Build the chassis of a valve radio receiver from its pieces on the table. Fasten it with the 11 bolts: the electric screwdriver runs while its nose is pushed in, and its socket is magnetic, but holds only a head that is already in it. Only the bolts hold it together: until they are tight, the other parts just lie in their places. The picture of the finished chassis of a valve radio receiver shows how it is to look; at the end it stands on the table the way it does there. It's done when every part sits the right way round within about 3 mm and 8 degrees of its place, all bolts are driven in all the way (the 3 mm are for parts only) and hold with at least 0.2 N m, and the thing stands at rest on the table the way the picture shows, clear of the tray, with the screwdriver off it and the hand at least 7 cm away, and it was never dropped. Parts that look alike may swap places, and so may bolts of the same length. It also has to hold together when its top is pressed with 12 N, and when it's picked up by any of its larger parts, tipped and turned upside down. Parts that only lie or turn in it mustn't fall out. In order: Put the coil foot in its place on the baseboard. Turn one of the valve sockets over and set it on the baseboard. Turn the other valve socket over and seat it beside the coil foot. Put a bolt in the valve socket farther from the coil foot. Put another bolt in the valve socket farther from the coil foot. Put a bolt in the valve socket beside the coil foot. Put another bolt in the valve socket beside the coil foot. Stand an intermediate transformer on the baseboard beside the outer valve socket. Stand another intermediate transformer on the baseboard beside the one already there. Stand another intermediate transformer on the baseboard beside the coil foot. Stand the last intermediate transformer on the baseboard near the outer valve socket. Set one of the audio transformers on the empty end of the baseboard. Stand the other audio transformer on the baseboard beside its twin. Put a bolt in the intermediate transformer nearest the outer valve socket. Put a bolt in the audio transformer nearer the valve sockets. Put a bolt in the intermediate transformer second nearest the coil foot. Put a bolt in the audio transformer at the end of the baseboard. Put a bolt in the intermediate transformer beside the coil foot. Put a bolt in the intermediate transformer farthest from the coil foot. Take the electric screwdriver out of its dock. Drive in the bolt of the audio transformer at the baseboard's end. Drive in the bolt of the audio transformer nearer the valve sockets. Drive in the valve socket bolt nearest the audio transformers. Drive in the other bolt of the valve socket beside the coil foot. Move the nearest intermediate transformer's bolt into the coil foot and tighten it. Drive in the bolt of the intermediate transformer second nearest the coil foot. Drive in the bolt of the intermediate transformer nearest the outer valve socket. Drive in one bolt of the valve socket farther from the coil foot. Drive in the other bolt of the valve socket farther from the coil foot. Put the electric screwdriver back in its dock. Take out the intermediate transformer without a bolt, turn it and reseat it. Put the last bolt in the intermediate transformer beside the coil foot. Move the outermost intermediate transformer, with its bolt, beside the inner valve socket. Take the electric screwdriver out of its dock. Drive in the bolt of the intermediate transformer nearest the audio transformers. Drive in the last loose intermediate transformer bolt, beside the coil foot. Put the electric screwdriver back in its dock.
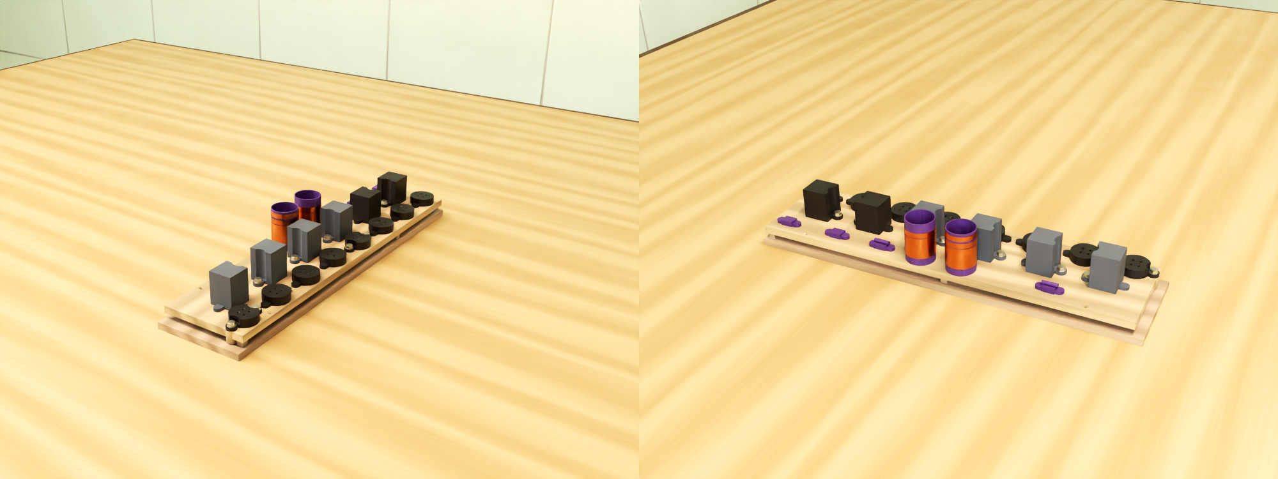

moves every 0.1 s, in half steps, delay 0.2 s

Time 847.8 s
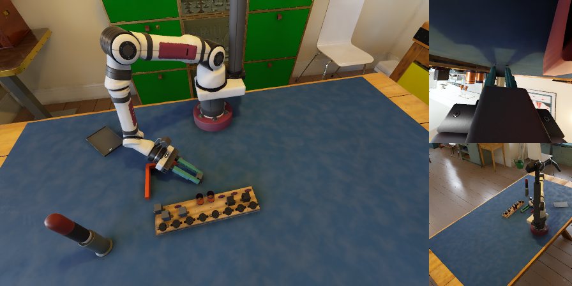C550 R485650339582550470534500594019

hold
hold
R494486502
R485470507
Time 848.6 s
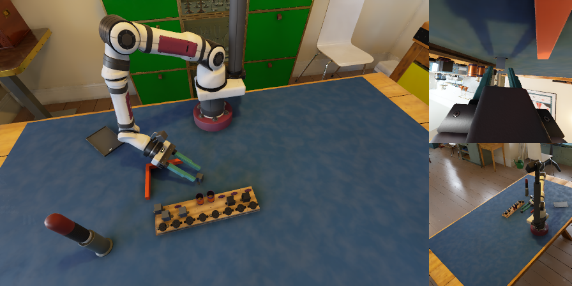C550 R482644340580552470535500594033

R504494499511498532500
R504496499512500534500
R504498499514500535500
R504500499514500535500
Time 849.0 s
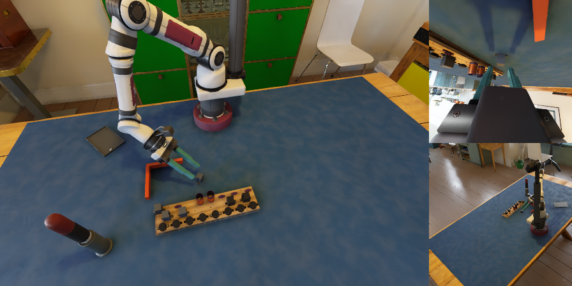C550 R482642340568569475534500594033

R504500499512500534500
R506500498512500534500
R504500499512500534500
R504500499512498534500
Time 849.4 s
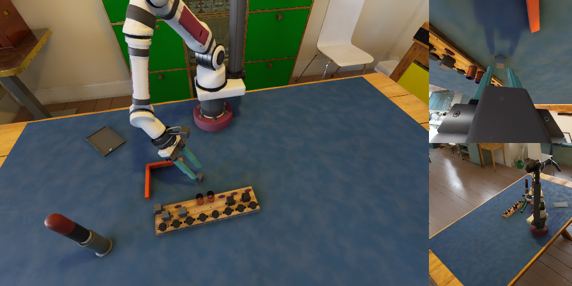C550 R483642340547587483534500594033

R503500497512498534500
R504502499512500534500
R504510499509502526500
R503520497506502516500
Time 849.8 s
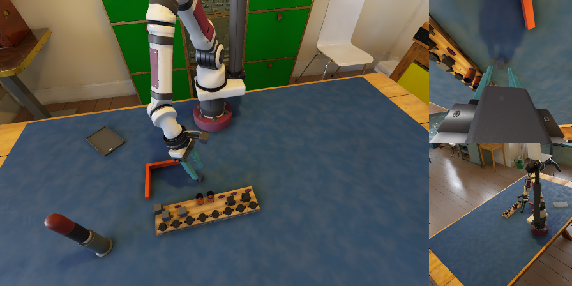C550 R483642340523597492534500594033

R502518499
R501508502500500503500
hold
hold
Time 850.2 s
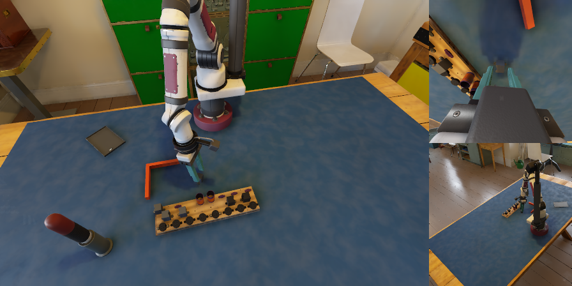C550 R484645340512599496534500594033

hold
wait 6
R502512499
R502524499
R502528499
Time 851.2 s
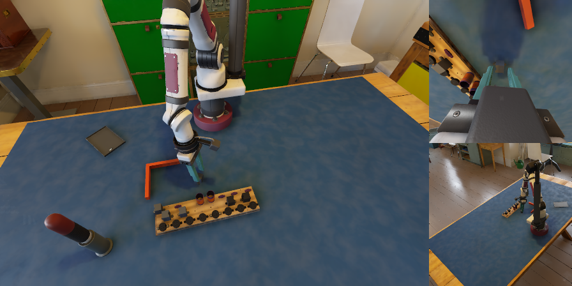C550 R484645340512599495534500594033

R502526496
R502518499
hold
R500500500
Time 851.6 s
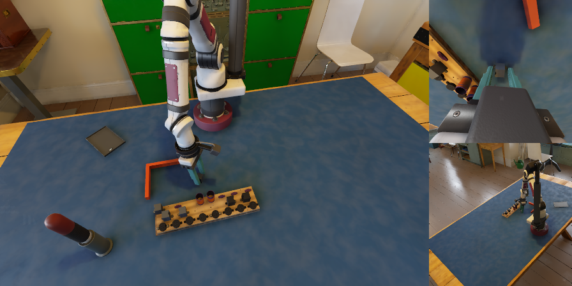C550 R485651339512599496534500594033

R500500500500500500467
R500500500
hold
hold
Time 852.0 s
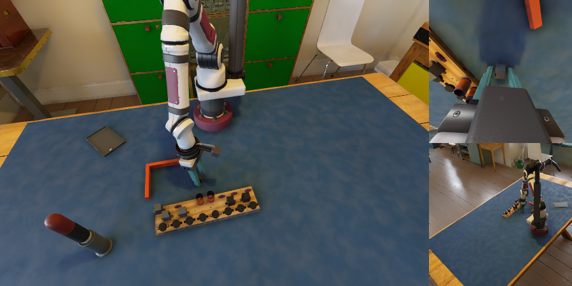C550 R485652339512599496534500594026

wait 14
R500498500
R500478497500502500500
R501452492500508500500
R501438479500518500500
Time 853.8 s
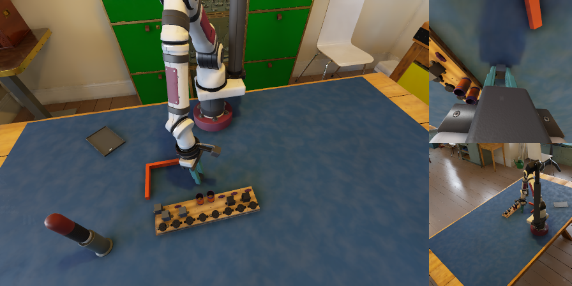C550 R485651339512599495534500594019

R502440467500530500500
R504452463500536500500
R504462463500538500500
R502470462500538500500
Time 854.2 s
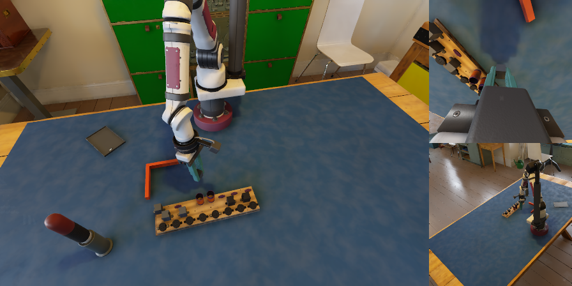C550 R485639334511599493549501587019

R501476460499536498500
R499482462499536498500
R498484463500538500500
R501488463500538500500
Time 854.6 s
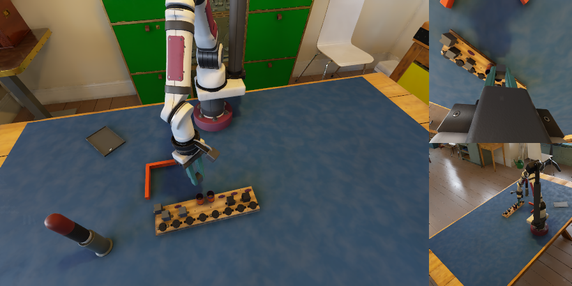C550 R485632326509599491571500570019

R502492462500536500500
R502498462498536501500
R501504463497538500500
R500518466497536500500
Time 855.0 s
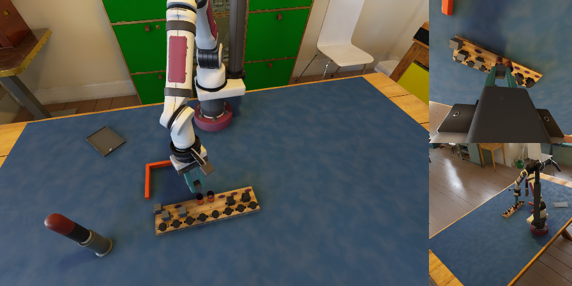C550 R485630318506599490588500547019

R500532472500532500500
R499538480500522500500
R501538492
R502534499497502500500
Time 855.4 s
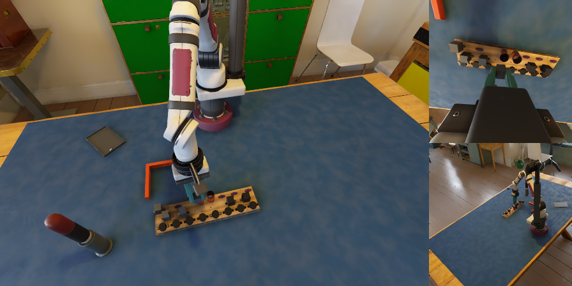C550 R485634312503599489597500526019

R498532501
R498530501
R500528500
R500518500
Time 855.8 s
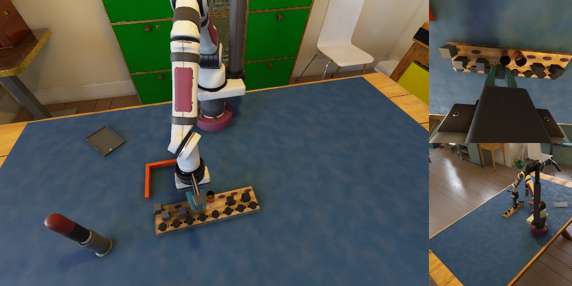C550 R485642311503599488598500522019

hold
hold
R500500500
hold
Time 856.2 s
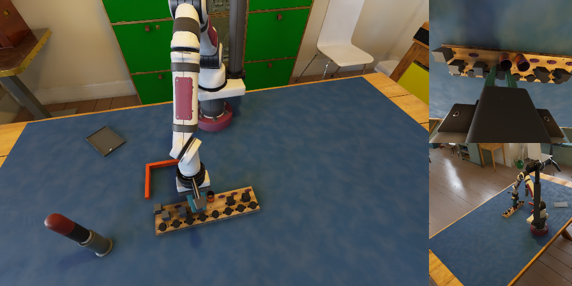C550 R485646311503599487598500522019

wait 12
R500502500
hold
R502502499
R502504499
R500504500
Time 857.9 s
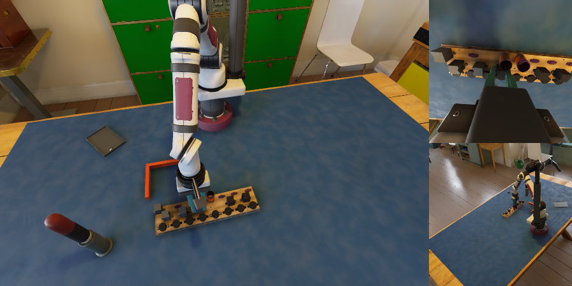C550 R485646311503599487598500522019

R500504500
R500504500
R500504500
hold
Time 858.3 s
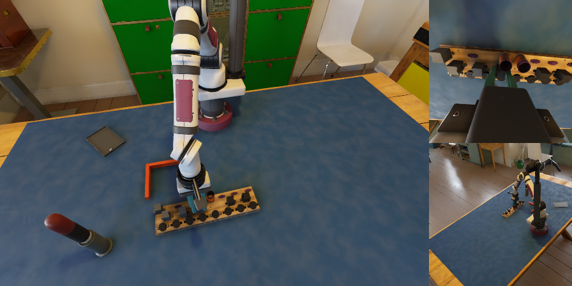C550 R485647311503599487598500522019

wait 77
R500500500500500500515
R500500500500500500510
hold
hold
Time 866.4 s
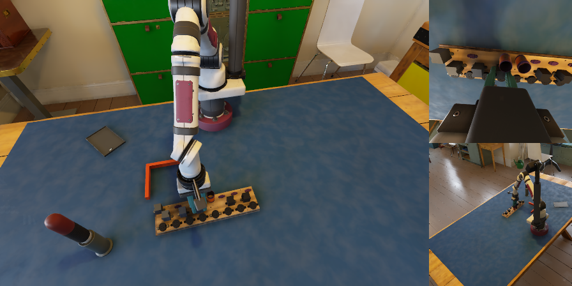C550 R485647311503599487598500522019

hold
R500486500
R500464500
R500452500
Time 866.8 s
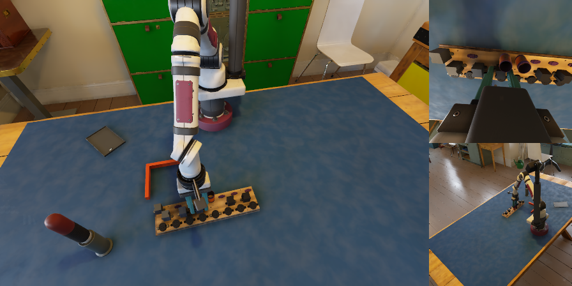C550 R485647311503599487598500522029

R498450501
R476458502501496502500
R441468504503490500491
R412480513503486500500
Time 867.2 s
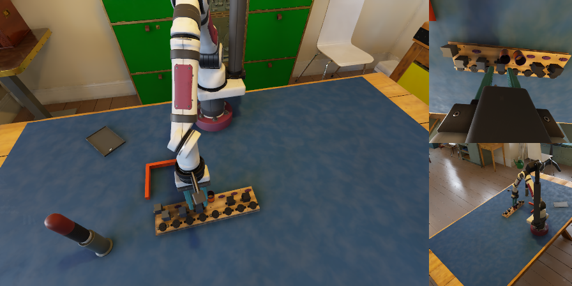C550 R485638311503599487598500522029

R397490523504484502500
R391498528504482505500
R390502533504482505500
R394506538504482505500
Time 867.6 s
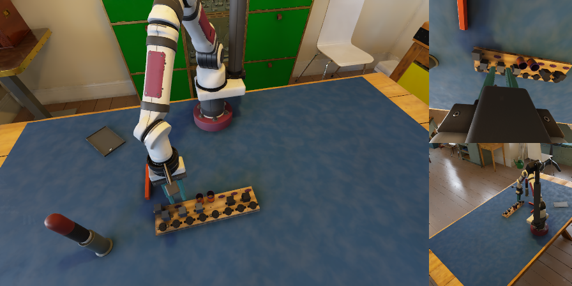C550 R468633314504599489595500531020

R398508543504482505500
R402508547504482505500
R405510552504482505500
R409512557504482505500
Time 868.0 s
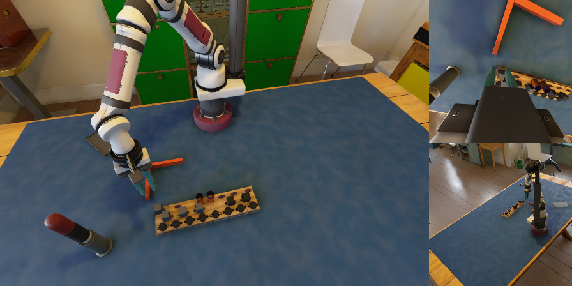C550 R446634322504600491590500543020

R412514560504482505500
R414516566505484503500
R416516571505484503500
R421516578504482505500
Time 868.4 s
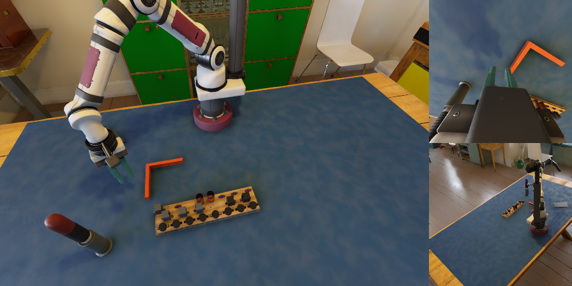C550 R426636333503600494583501555020

R425516582504482505500
R429518587504482505500
R433522592505482503500
R440524591505484503500
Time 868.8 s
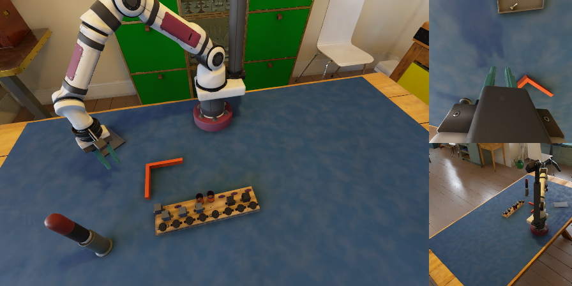C550 R409639350502600496576501565020

R449526589505484503500
R462532570505486503500
R476534543
R489526522503496503500
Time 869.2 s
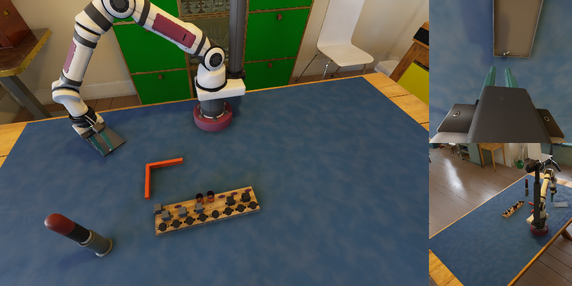C550 R397644369501600499567500574020

hold
R500502503
hold
hold
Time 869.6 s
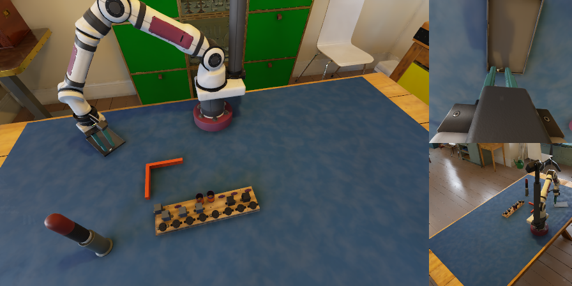C550 R393649375500600500564500577020

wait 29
R500502500
R499504498
R499506498
R500508500
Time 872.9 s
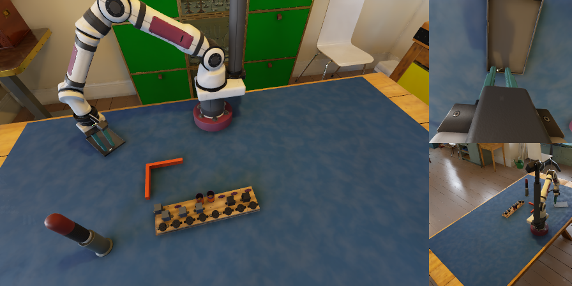C550 R393649375500600500564500577020

R500508500
R500508500
R500506500
R500504500
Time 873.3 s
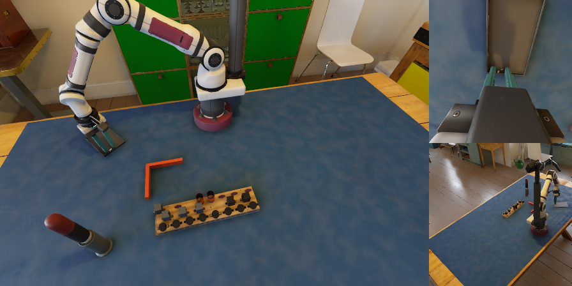C550 R393651375500600500564500577020

R499504498
R499504498
hold
hold
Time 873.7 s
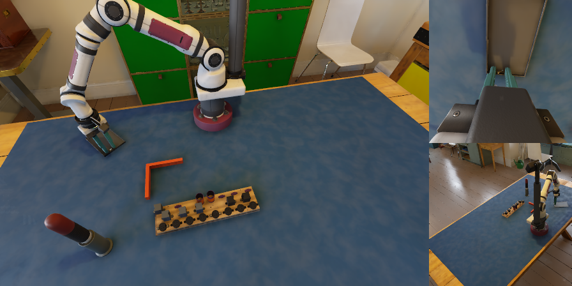C550 R393652375500600500564500577020

R500500500500500500497
R500500500500500500508
hold
R500500500500500500497
hold
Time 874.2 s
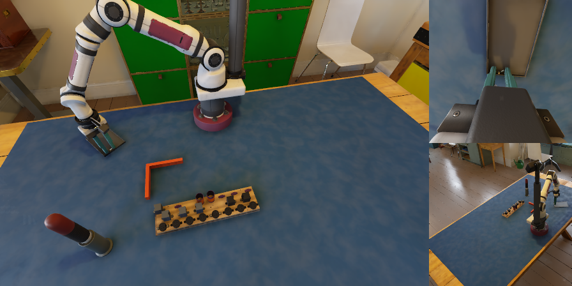C550 R393652375500600500564500577018

hold
R500500500500500500497
hold
R500500500500500500497
